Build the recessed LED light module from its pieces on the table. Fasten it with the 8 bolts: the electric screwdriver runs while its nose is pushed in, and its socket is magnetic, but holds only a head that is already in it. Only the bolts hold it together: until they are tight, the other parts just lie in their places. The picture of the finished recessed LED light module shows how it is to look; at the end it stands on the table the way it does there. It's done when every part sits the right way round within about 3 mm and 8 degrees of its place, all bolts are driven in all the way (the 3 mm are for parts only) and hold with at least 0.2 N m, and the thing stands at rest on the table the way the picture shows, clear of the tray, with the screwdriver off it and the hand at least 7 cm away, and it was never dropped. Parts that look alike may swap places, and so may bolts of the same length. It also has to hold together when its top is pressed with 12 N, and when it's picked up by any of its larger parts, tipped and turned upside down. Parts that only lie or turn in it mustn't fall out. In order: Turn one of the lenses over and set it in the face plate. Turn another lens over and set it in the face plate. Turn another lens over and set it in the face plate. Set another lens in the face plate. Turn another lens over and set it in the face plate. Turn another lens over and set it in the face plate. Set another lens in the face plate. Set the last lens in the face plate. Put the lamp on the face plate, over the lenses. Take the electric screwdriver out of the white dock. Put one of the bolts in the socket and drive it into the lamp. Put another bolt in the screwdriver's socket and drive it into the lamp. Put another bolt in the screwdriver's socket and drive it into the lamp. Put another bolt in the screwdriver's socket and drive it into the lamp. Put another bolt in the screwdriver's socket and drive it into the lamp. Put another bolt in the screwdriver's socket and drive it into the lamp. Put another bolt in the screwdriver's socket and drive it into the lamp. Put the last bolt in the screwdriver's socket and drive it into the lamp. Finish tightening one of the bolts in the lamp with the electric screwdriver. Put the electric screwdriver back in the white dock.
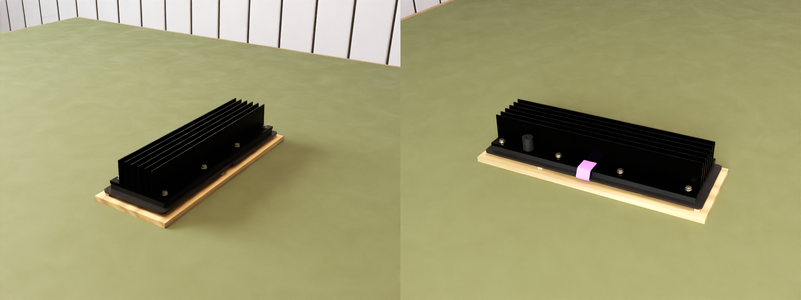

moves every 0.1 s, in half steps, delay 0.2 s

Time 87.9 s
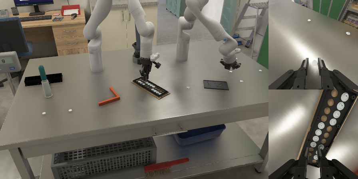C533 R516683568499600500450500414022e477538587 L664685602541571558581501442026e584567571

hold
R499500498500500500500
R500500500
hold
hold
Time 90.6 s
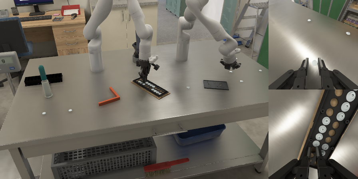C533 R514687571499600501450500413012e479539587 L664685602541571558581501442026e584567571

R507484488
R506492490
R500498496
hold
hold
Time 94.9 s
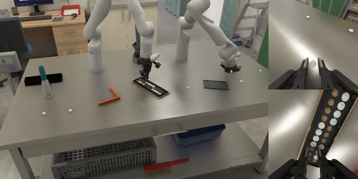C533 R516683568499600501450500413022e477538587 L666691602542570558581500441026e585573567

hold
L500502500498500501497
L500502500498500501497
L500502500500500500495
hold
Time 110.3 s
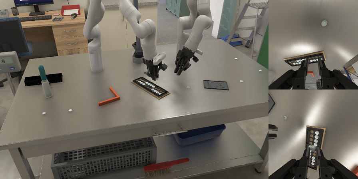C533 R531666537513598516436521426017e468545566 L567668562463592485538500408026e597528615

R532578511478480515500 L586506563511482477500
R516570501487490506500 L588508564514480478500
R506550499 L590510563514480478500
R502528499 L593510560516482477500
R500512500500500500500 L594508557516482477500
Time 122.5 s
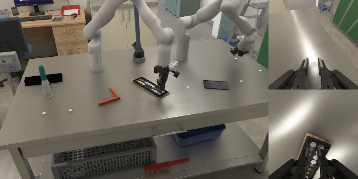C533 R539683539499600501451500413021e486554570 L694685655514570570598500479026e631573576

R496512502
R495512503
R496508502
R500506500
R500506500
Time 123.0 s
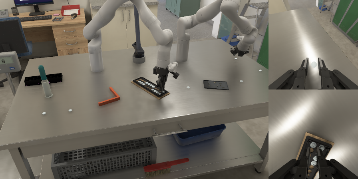C533 R538685539499600501451500413016e487554570 L694685655514570570598500479026e631573576

R500508500
R500510500
R500512500
R500508500
R500506500
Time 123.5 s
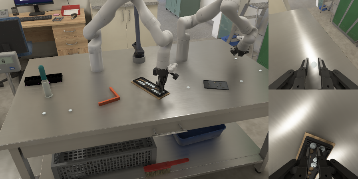C533 R538687539499600501451500413016e487555569 L694685655514570570598500479026e631573576

R499506498
hold
R498504496
R498496496
R499486498500500500506
R501478497
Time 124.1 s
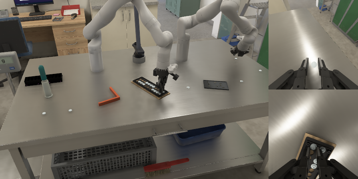C533 R538688539499600501451500413016e488556569 L694685655514570570598500479026e631573576

R508474498
R506484499
R503492501
hold
hold
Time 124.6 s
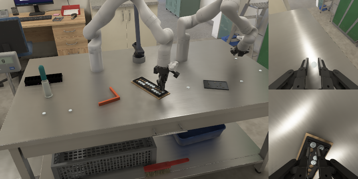C533 R539683539499600501451500413016e486554570 L694685655514570570598500479026e631573576

R500500500
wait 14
R500500500500500500494
R500502500
R498504501
R496508502
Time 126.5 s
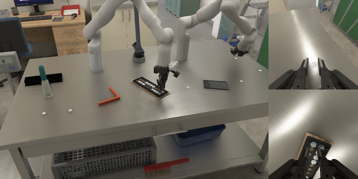C533 R539683539499600501451500413016e486554570 L694685655514570570598500479026e631573576

R496512502
R496512502
R496508502
R498506501
R500506500
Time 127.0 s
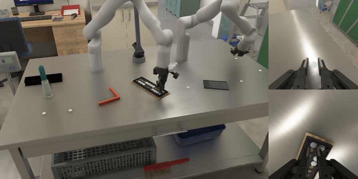C533 R538686539499600501451500413016e487555570 L694685655514570570598500479026e631573576

R500510500
R500510500
R500510500
R500508500
R499506498
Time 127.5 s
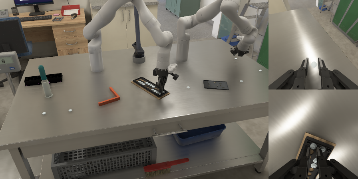C533 R538688539499600501451500413016e487556569 L694685655514570570598500479026e631573576

hold
R498506496
hold
R498496496
R501486497500500500506
R504476498
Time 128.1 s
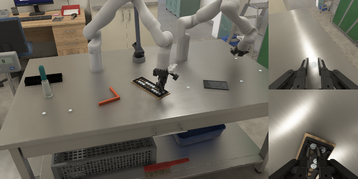C533 R538688539499600501452500413016e487556569 L694685655514570570598500479026e631573576

R509474500
R505484502
hold
hold
hold
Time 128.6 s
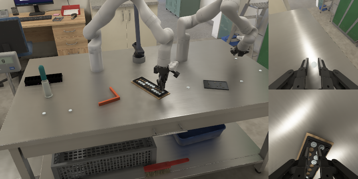C533 R539683539499600501452500413022e486554570 L694685655514570570598500479026e631573576

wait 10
L500504500
L502510499
L502518499
L502526499499500498500
L502526499
L501520502
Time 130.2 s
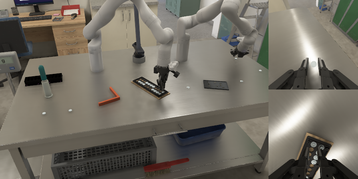C533 R539683539499600501452500413022e486554570 L694687654514570570598500479026e632574576

L502510499
L500506500
L500502500500500500495
hold
hold
L500502500500500500505
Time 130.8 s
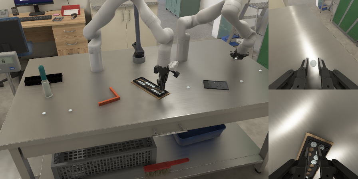C533 R539683539499600501452500413022e486554570 L695691654515570570598500479026e633578575

hold
hold
L500502500500500500497
hold
L500502500500500500493
hold
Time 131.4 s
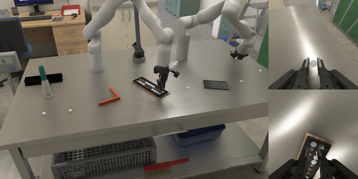C533 R539683539499600501452500413022e486554570 L695691654515570570598500480021e633578574

hold
hold
L500504500500500500495
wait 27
L500502500
L500494500
L498482501
L481468487494504501500
L460462468488510503500
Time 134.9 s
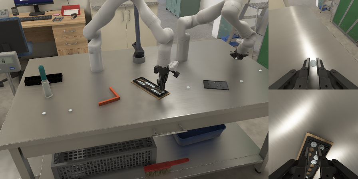C533 R539683539499600501452500413022e486554570 L695691654515570570598500479018e633578574

L438466448484514503500
L420476443482516504500
L411484438479518508500
L413488437477518509500
L414488437478518510500
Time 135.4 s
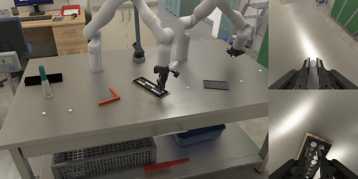C533 R539683539499600501452500413022e486554570 L682683645519577560596500471018e619561579

L409488439478518510500
L409490439478518510500
L410496437479518512500e454442566
L414496435481518511500
L413494437482518513500
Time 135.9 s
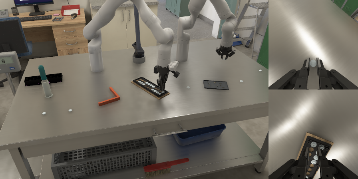C533 R539683539499600501452500413022e486554570 L656679627521590539588500453018e598539597

L412494440480518514500
L413494437480518514500
L412492436481518516500
L407490436482518518500
L407488436482518518500
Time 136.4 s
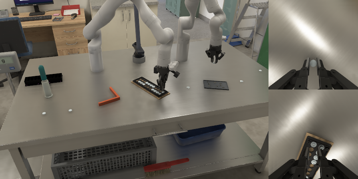C533 R539683539499600501452500413022e486554570 L633678611516597520579500439018e589529612

L410486432482518518500
L410488432482518518500
L408490437483518519500
L405490441484518518500
L406486438485518520500
